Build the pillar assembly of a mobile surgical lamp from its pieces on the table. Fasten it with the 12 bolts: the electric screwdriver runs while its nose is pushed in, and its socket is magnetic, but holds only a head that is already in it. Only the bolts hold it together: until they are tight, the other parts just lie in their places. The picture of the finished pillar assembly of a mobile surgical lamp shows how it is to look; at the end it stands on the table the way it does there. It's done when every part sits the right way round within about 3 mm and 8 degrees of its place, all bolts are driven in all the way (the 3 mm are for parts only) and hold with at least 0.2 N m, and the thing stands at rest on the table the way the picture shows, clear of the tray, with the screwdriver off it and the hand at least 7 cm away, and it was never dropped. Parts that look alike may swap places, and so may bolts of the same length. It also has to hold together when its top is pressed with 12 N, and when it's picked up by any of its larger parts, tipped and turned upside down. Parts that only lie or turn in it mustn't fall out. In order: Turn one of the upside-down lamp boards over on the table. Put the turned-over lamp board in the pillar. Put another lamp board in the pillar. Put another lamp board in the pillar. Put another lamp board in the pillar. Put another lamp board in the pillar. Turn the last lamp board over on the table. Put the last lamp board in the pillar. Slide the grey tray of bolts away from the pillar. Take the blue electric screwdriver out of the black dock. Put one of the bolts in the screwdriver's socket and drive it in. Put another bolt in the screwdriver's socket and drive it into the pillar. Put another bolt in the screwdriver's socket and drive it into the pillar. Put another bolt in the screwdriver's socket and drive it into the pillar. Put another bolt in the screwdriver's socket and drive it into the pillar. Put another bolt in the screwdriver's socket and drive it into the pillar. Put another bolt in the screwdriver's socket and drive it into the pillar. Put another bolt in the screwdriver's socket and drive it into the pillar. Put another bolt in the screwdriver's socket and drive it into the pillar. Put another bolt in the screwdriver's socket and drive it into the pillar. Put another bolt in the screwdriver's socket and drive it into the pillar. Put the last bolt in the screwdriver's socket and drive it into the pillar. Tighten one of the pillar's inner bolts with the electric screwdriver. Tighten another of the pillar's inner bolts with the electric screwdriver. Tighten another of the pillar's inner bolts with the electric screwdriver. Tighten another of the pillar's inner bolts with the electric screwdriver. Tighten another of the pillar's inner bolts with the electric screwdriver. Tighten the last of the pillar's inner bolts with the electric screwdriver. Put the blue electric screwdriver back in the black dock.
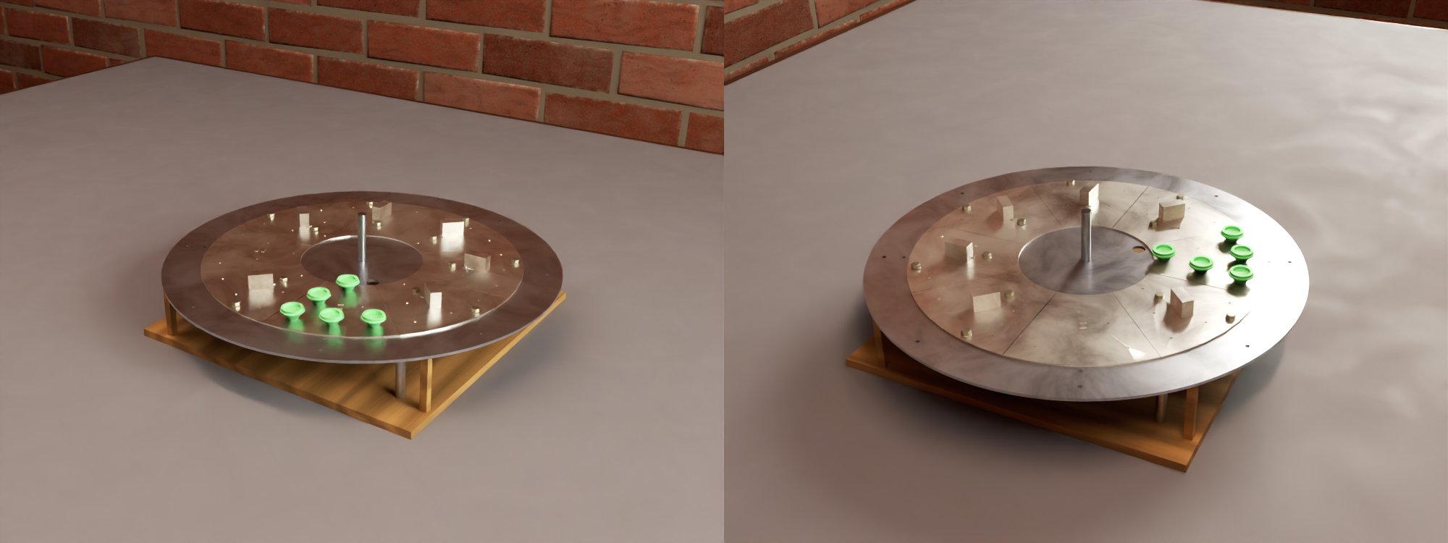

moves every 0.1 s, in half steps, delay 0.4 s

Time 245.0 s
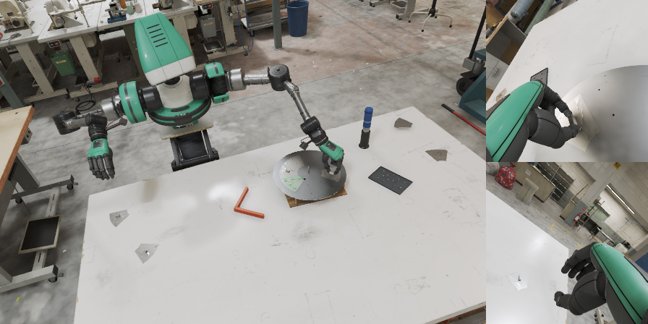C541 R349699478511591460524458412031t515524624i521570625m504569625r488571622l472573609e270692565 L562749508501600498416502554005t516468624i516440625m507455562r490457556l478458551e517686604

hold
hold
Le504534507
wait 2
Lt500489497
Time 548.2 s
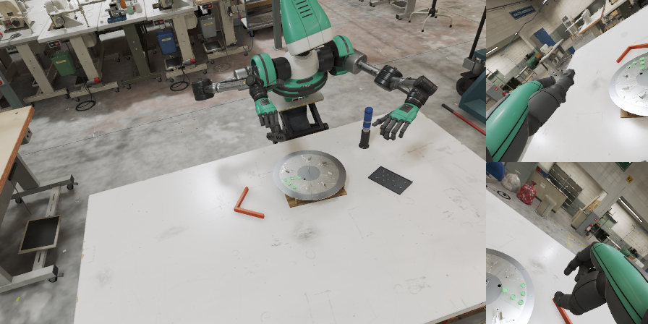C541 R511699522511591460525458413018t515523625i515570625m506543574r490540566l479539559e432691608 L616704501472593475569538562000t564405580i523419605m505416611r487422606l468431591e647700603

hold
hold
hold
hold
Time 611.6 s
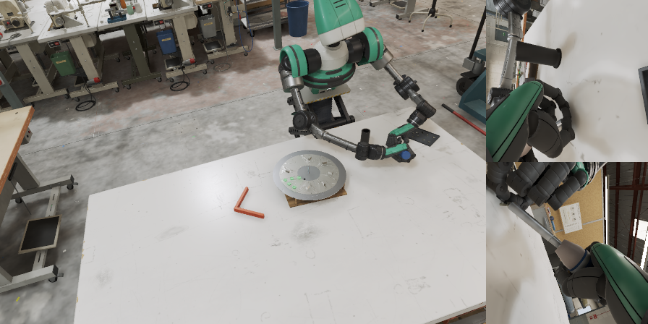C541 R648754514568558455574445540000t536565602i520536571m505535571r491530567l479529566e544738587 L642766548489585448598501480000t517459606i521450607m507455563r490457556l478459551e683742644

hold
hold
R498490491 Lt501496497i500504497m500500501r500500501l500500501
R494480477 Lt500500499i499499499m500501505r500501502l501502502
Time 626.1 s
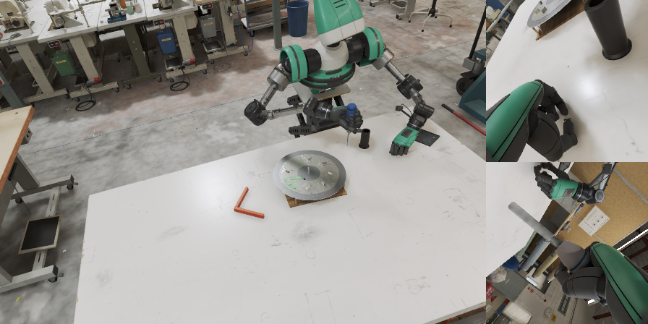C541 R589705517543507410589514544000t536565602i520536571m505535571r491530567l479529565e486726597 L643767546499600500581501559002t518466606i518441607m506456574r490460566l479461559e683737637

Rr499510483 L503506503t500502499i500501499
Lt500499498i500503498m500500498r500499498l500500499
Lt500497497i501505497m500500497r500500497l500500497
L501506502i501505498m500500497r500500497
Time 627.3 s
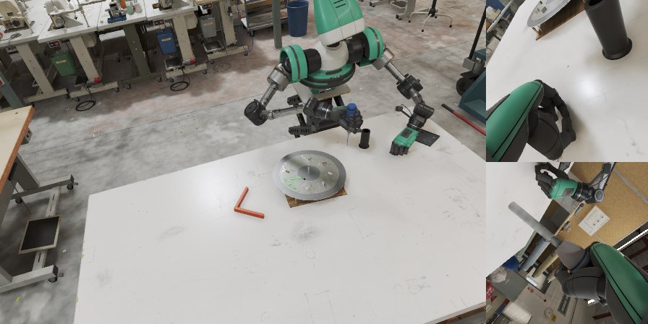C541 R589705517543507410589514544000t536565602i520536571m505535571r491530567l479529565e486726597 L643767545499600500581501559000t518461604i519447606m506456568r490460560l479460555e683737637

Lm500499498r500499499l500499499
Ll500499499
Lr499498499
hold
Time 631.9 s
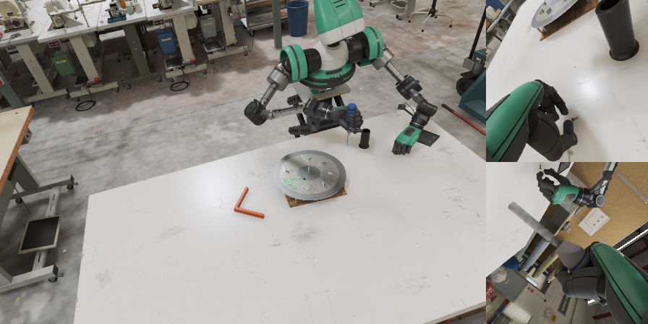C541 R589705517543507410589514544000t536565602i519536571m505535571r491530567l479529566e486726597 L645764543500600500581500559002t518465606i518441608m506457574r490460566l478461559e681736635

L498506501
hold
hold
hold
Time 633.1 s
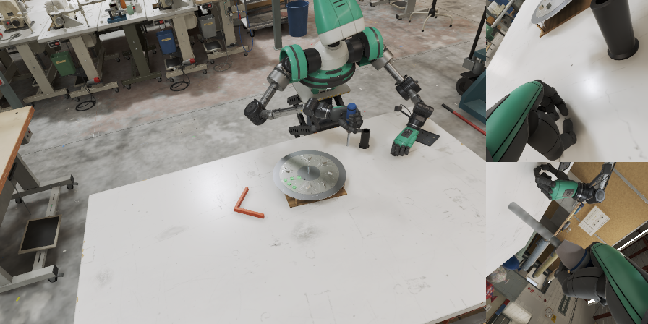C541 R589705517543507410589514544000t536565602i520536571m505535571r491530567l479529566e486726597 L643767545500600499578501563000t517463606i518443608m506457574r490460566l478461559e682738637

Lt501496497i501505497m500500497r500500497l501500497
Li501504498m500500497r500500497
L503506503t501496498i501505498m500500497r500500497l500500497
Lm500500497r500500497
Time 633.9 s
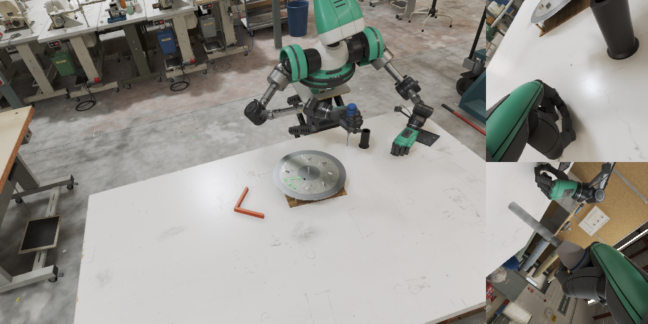C541 R589705517543507410589514544000t536565602i520536571m505535571r491530567l479529566e486726597 L643767545500600499578501563000t518460605i519447606m507456570r490460562l479460556e682738637

Rm501506480 Lm500500497l500499498
hold
Lm500499498r500499499l500499499
hold
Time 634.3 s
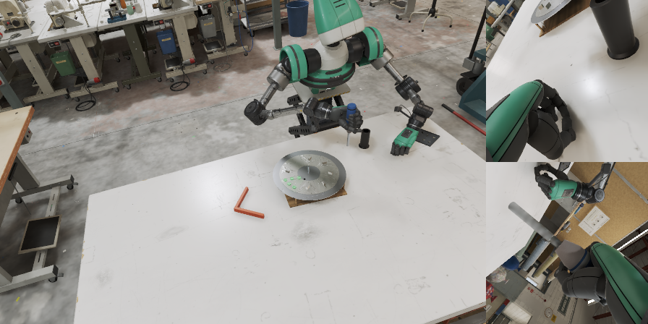C541 R589705517543507410589514544000t536565602i520536571m505535571r491530567l479529566e486726597 L643767545500600499578501563000t518460605i519447606m507456567r490460559l479460553e681738637

Lm500499499r499499499e494508502
Rm500506480 Lr499499499
Rl499510481 Lt500497498i500505498
Lr500499500
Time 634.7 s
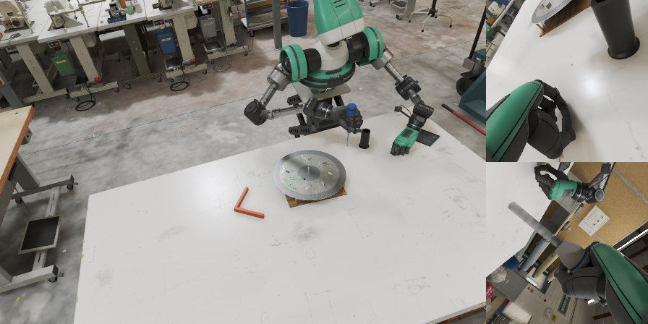C541 R589705517543507410589514544000t536565602i520536571m506535571r491530567l479529566e486726597 L643767544500600499578501563000t518460605i520447606m507456563r490459557l478458551e681738637

L500508503
hold
hold
hold
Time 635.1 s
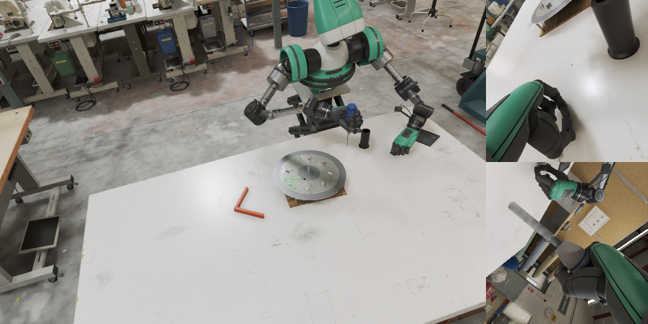C541 R589705517543507410589514544000t536565602i520536571m506535571r491530567l479529565e486726597 L643767544500600499578501563000t518460605i520447606m507455563r490458556l478458551e681739637

hold
Li500503499
Rt498507496m499506480 Lt500499500i500501500
Lt500501500i500499500
Lt500502500i500498500
Lt500502500i500497500
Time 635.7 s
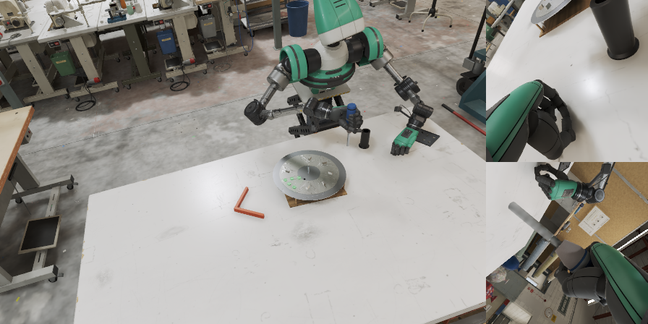C541 R589705517543507410589514544000t536565602i520536571m506535571r491530567l479529565e486726597 L643767545500600499578501563000t518461605i519448606m507455563r490457556l478458551e681739637

Lt500503500
Lt500504501i499496502
hold
Rt498508495m500506480 Li499495503
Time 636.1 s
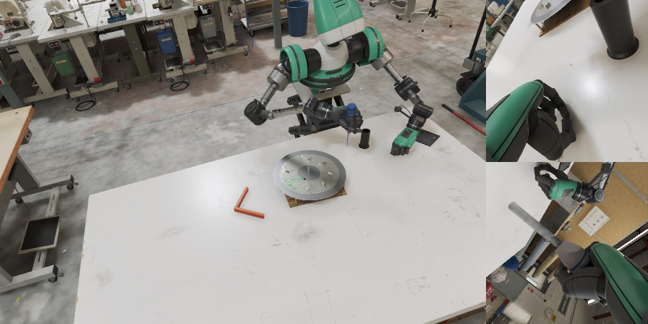C541 R589705517543507410589514544000t536565602i520536571m505535571r491530567l479529565e486726597 L643768545500600499578501563000t518462605i519447605m507455563r490457556l478458551e681739637

L501502502t500503502
L501498502i499495503
L501492502
L502488499i499497502
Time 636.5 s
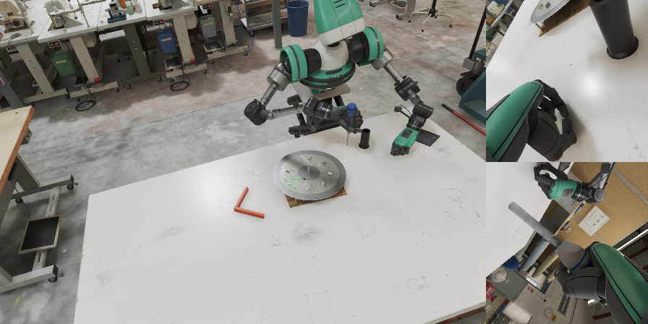C541 R589705517543507410589514544000t536565602i520536571m505535571r491530567l479529565e486726597 L643768545500600499578500563000t518464604i519446605m507455563r490457556l478458551e681739637

L505482491t500499500m500501502r500501501l500501501
L511482485m500501506r500502504l500500503
L511486488m500502507l500501504
Lm500501507r500501507l501503504
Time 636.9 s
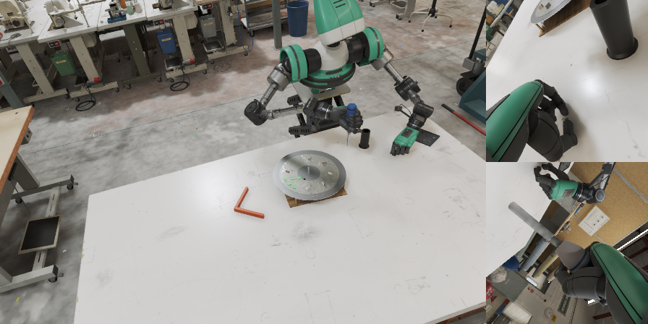C541 R589705517543507410589514544000t536565602i520536571m505535571r491530567l479529565e486726597 L644767545500600499578500563003t518466606i518441607m507455563r490457556l478458551e681739637

Rr499509482 Lm500500505l501502504
Lr500500504l501501504
Lm500500502r500500502l500500502
Lt500501501m499499502l500500502
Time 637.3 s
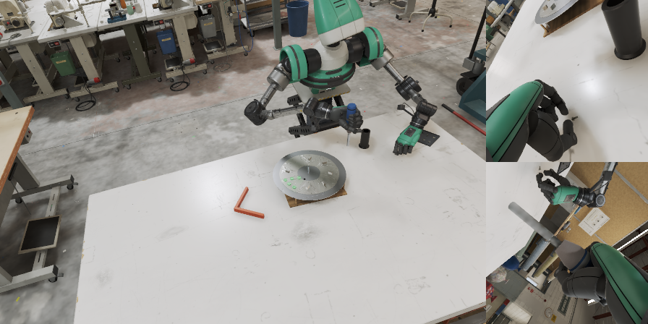C541 R589705517543507410589514544000t536565602i520536571m505535571r491530567l479529565e486726597 L645764542500600500578500562001t518465606i518441608m507457570r490459561l478460555e681737635

Lr500500501
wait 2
Rm501506480
hold
L497502503
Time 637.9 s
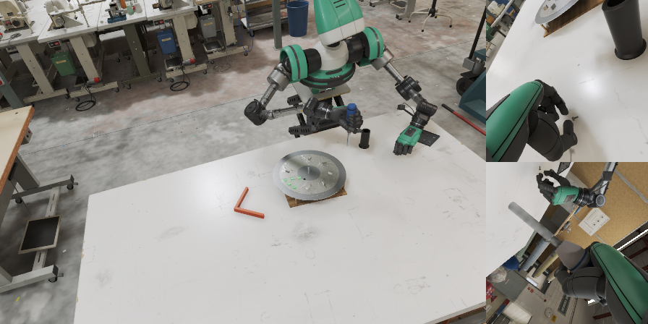C541 R589705517543507410589514544000t536565602i520536571m506535571r491530567l479529565e486726597 L645764542500600499578500562003t518466607i518440608m506456574r490460566l478461560e681737635

L491510508500504500500
L490516510500506500500
L494516508
Rm500506480 L498512504
hold
Rt497508494
Ri501509486
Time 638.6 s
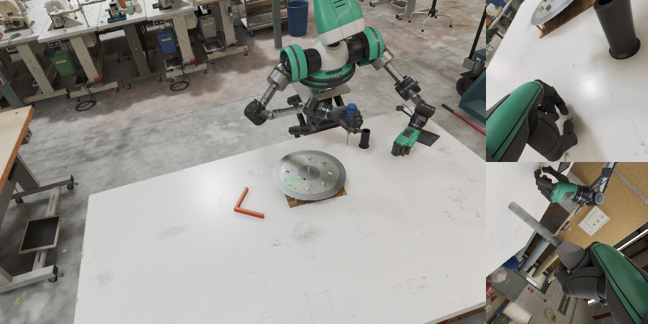C541 R589705517543507410589514544000t536565602i520536571m506535571r491530567l479529565e486726597 L644766544500600500580500561003t518466607i518440608m506456574r490460566l478461560e681738635

hold
Lt500500499
Rt498507496m499506479 L501504502t500495499i501505500
Rl500510482 Lt500495500
L501506502
Li500505500
Rl499510482
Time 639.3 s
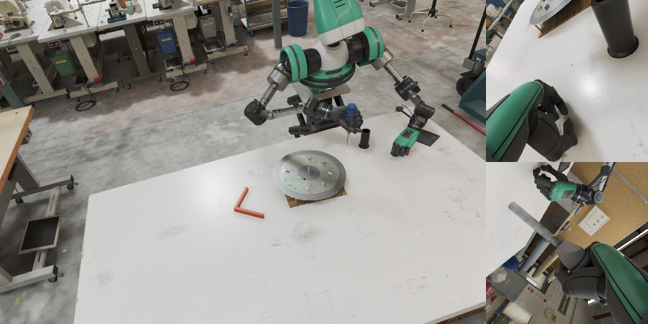C541 R589705517543507410589514544000t536566601i520536571m506535571r491530567l479529565e486726597 L644767544500600499580500560002t518466606i518441608m506456574r490460566l478461560e680738636

Rt497507496 Lt499497500i500504500
Rm500506480 Lt500500499i500501500
Rr499510483 Lt500498498i500502499m500500499r500500499l500500499
Lt501498498i501503498m500500497r500500497l501500497
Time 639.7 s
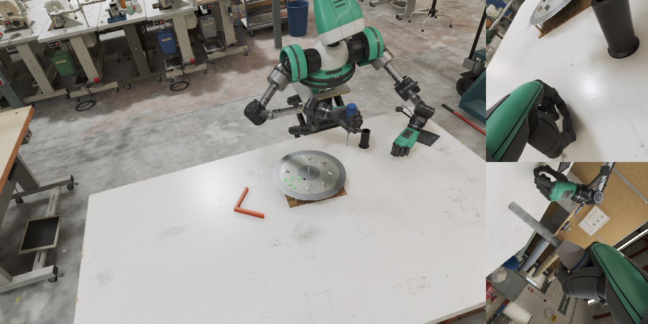C541 R589705517543507410589514544000t536566601i520536571m505535571r491530567l479529565e486726597 L643767544500600499580501560000t518461607i519445608m506456574r490460566l478461560e680738636

L503506503
Lm500500497r500500497l501500497
Lt500498499m500500497r500500497
Lm500500497l500499498
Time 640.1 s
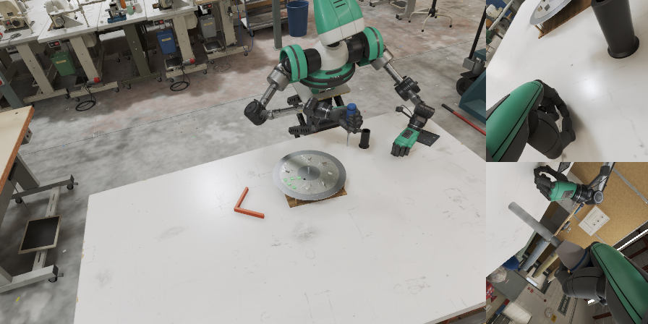C541 R589705517543507410589514544000t536565602i520536571m505535571r491530567l479529565e486726597 L644767544500600499580501560000t518460605i519446607m506456573r490460565l479461558e680738636

Rt498506496 Lm500500497r500499498
hold
hold
hold
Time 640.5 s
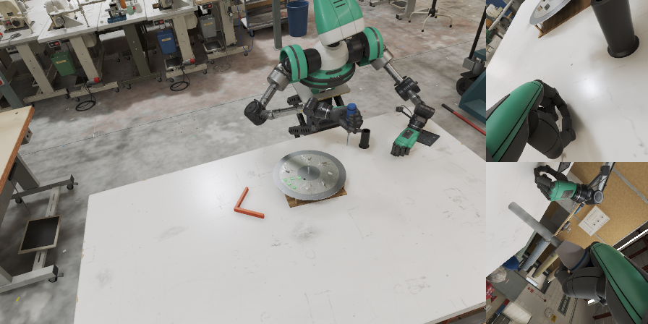C541 R589705517543507410589514544000t536565602i520536571m505535571r491530567l479529565e486726597 L644767544500600499580501561000t518460605i520447606m506456569r490460561l479461556e680738636

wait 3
Rm501506480
hold
hold
Rm500506480
Lt500499500i500502500
Lt500499500i500501500
Lt500501500i500499500
Rt498506497 Lt500502500i500498500
Lt500503500i500497500
Lt500503500i500497501
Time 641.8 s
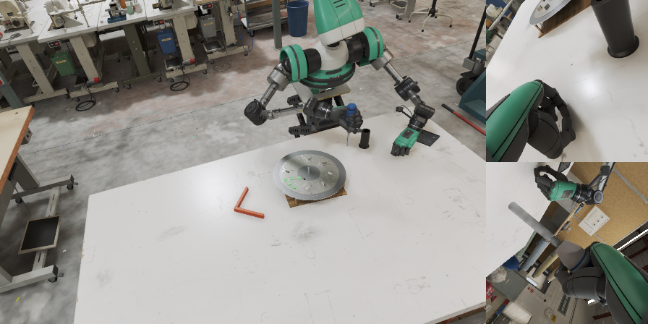C541 R589705517543507410589514544000t536565602i520536571m506535571r491530567l479529565e486726597 L644767544500600499580501560000t518460605i519447607m506456567r490459560l479460555e680738636

Lt500503500i500496501
Lt500503500i499496501
L498502501
L498498501t500502501i499497502
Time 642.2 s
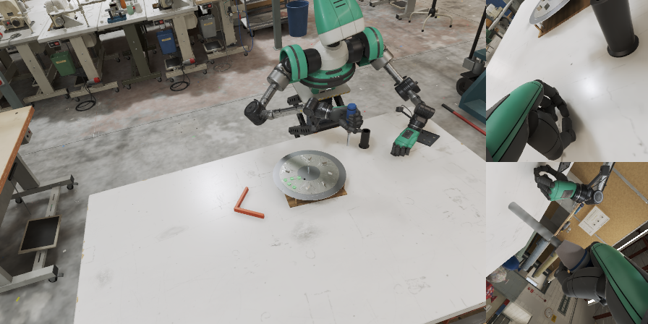C541 R589705517543507410589514544000t536565602i520536571m506535571r491530567l479529565e486726597 L644767544500600499580500561000t518462605i520445605m506456567r490459560l479460555e680738636

Rt498507496 L498494501
L500490500t500499501i500498502
Rl498510482 L503484497t500499500m500500501r500500501
L510482490m500500504r500500502l500500502
L513482484t500501501m500500505r500501503l500501504
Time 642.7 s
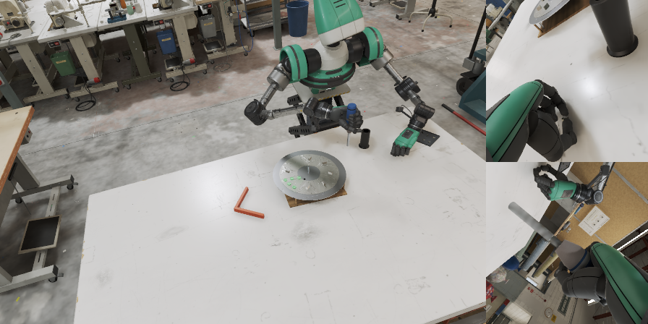C541 R589705517543507410589514544000t536565602i520536571m506535571r491530567l479529565e486726597 L644767544500600499580500560001t518465605i519442606m506456567r490459560l479460555e680738636

Rl499510482 L508490488i499500500m500500505r500501503
Rt498507495 Lr500501503
Rm499506480 Lm500500502r500500502l500500501
Rl499510482 Lr500500502l500500501
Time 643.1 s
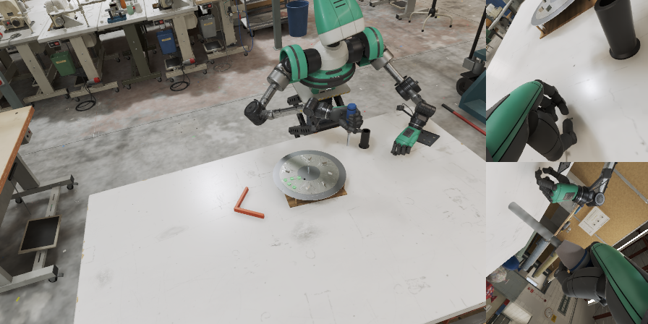C541 R589705517543507410589514544000t536565603i520536571m506535571r491530567l479529565e486726597 L645765543500600499580500560001t518464605i519441608m506456569r490459561l479460555e681737635

hold
Rm500506480
hold
hold
hold
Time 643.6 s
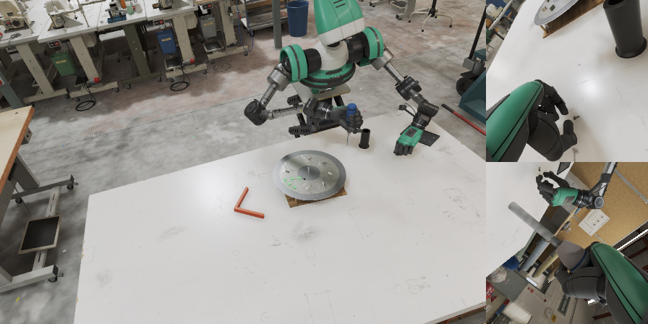C541 R589705517543507410589514544000t536565602i520536571m505535571r491530567l479529565e486726597 L646764541500600500580500560002t518465607i518440608m506457574r490460566l479461559e680736633

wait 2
L498500504500506500500
L494504508500514500500
Rl500510482 L489508509501518502500
L491512508501516502500
L495512507
Rt497506496l499510482 L498510504500504500500
L500506503
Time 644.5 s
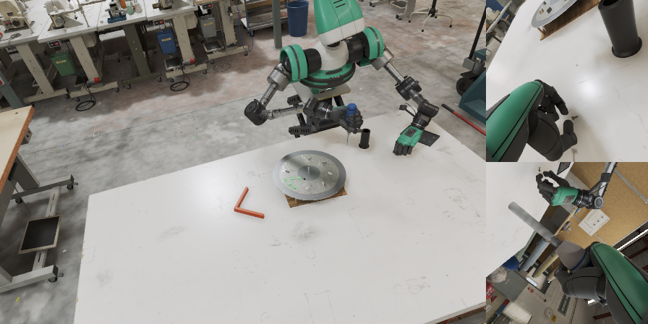C541 R589705517543507410589514544000t536565602i520536571m505535571r491530567l479529565e486726597 L645764542500600500582500557002t518465607i518440608m506457574r490460566l479461559e680736633

hold
hold
hold
Rt498506497
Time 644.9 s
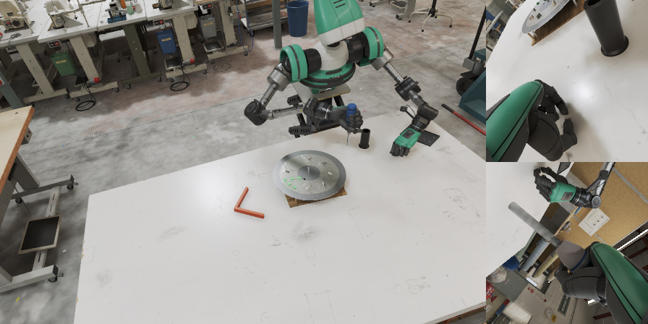C541 R589705517543507410589514544000t536565602i520536571m505535571r491530567l479529565e486726597 L644767543500600500587500550002t518465607i518440608m506457574r490460566l479461559e679737633

hold
hold
L500502500
hold
hold
Li500500501
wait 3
Lt500498500i500502501
Rt498507496i502509486m501506480 L501504502t499496500i500505500
L501506502t500496500
Lt500497500i501505500
Rm500506480 Li500505500
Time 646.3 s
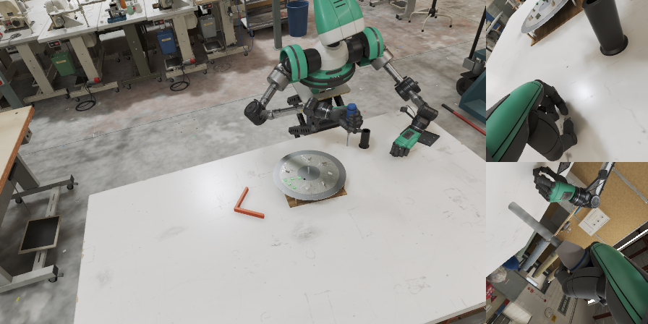C541 R589705517543507410589514544000t536565602i520536571m505535571r491530567l479529565e486726597 L644767543499600500587501550001t518465607i518441608m506457574r490460566l479461559e679737633

Lt500502500i500501500
Rr498509482 Lt500499498i500502498r500500499
L503508503t501496497i501504497m500500497r500500497l501500498
Lt501495497i501505497
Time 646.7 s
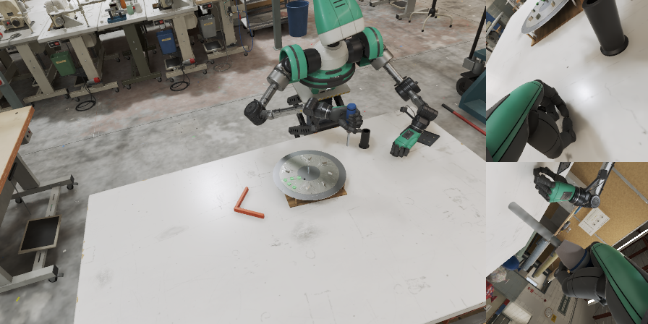C541 R589705517543507410589514544000t536565602i520536571m506535571r491530567l479529565e486726597 L643767543499600500587501550000t518461607i519444608m506457574r490460566l479461559e679737633

Li501505498m500500497r500500497l501500497
Lm500500497r500500497
Lt500497499m500500497r500500497l500500498
Lm500500497r500500497l500500498
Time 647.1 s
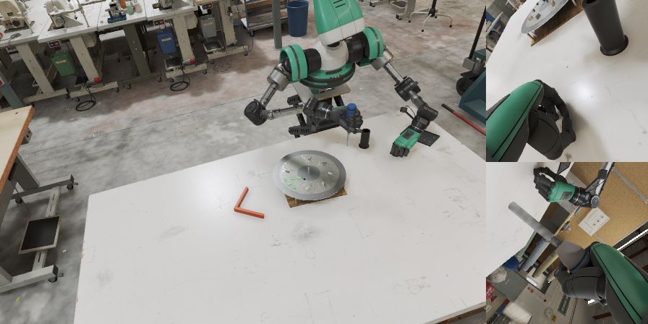C541 R589705517543507410589514544000t536565602i520536571m506535571r491530567l479529565e486726597 L644767543499600500587501550000t518461605i519445607m506456572r490460564l479461558e679737633

Rt498507495 L501506502m500500497r500500497l500499498
Ri501509486r499510483 Li501504499m500500497l500499498
Lm500500497r500499498l500499498
Ll500499498
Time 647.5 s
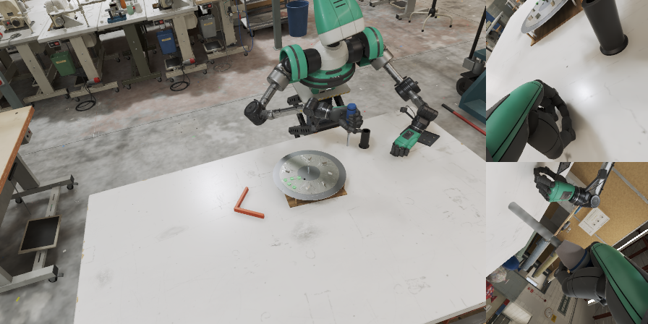C541 R589705517543507410589514544000t536565602i520536571m506535571r491530567l479529565e486726597 L644767543499600500587501550000t518460605i519446606m506456568r490460561l479461555e679737633

Lt500496498m500499498
Rm499506480 L501508504i500504498r499499499l500499499
Lm500499499l500499499
Lr500499499
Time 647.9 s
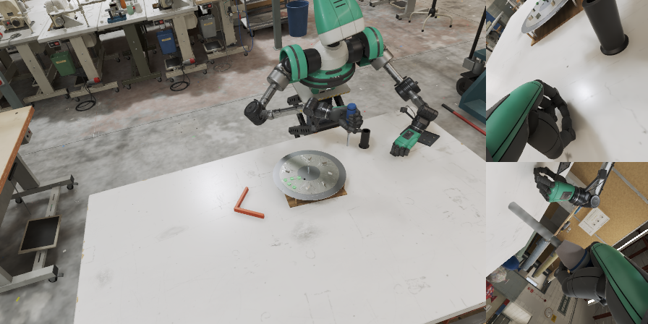C541 R589705517543507410589514544000t536565601i520536571m506535571r491530567l479529565e486726597 L644767543499600500587501550000t518460605i520446606m506456564r490460558l479460553e679737633

L501506502r500498499
Rt497507496
hold
Rm500506480
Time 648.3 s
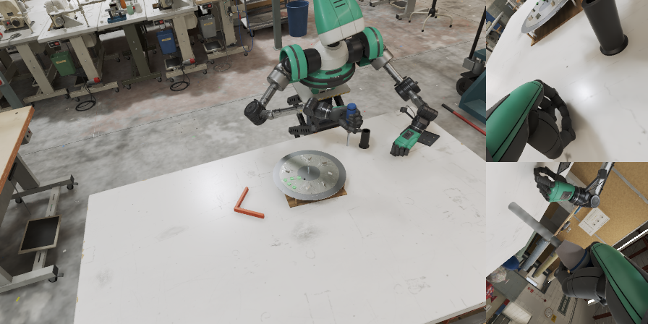C541 R589705517543507410589514544000t536565601i520536571m505535571r491530567l479529565e486726597 L644767543499600500587501550000t518460605i519446606m506455563r490459557l478458551e679737633

Le486514501
Rl498510482
hold
Rr499510483
Rl499510482
hold
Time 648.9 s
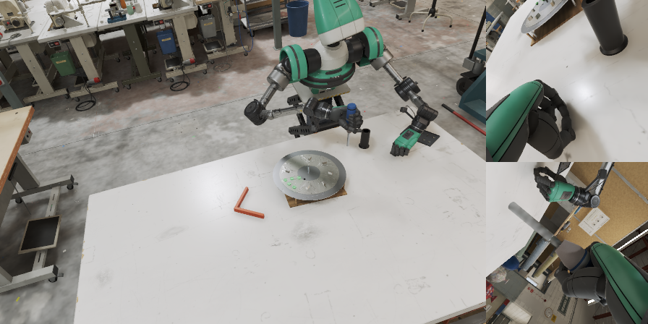C541 R589705517543507410589514544000t536565602i520536571m505535571r491530567l479529565e486726597 L644767543499600500587501550000t518460605i519446606m506455563r490457556l478458551e678738633

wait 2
Rl499510482
Lt501497499i501504499
Lt500499500i500502500
Lt500501500i500499500
Lt500501500
Lt500502500i500497500
Rm501506481l500510482 Lt500503500i499497501
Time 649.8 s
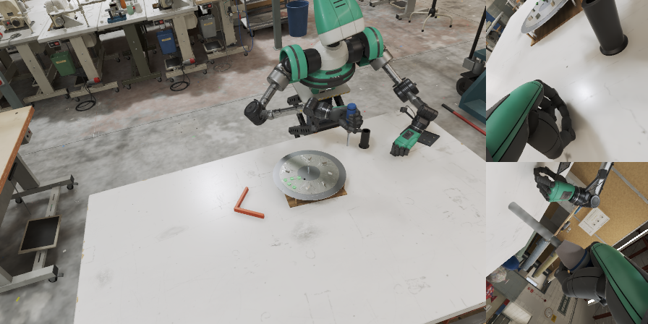C541 R589705517543507410589514544000t536565602i520536571m505535571r491530567l479529565e486726597 L644767543499600500587501550000t518460605i519446606m506455563r490457556l478458551e677738633

Li499497501
Li499497502
Rl499510482 Lt500502501i499496502
L500502500t500502501
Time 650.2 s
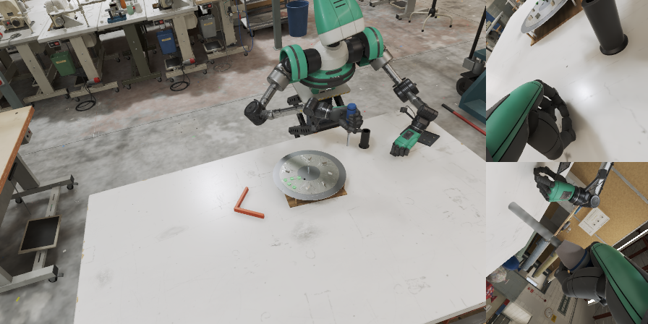C541 R589705517543507410589514544000t536565602i520536571m505535571r491530567l479529565e486726597 L644768543499600500587501550000t518461604i519446605m506455563r490457556l478458551e677738633

Rm500506481 L500498500i499496503
L500492500i499496503
L500486500
L505482493t500499500m500500501r500500501l500500501
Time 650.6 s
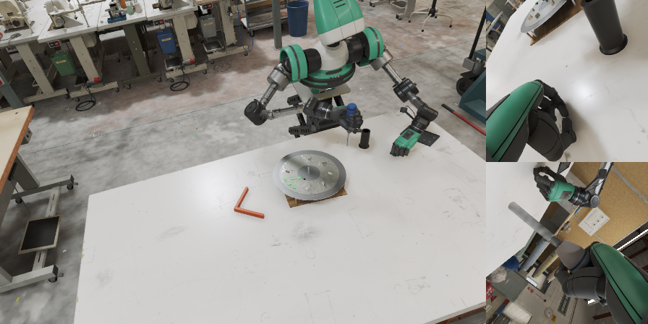C541 R589705517543507410589514544000t536565602i520536571m506535571r491530567l479529565e486726597 L644768543499600500587501550000t518463604i519445605m506455563r490457556l478458551e677738633

Rt498507496 L510480484t500500501m500501505r500502504l500502504
L507486484t500501501m500500506r500501503l500501503
L504494492m500500506r500502506l501502505
Lm500499504r500500504l500500503
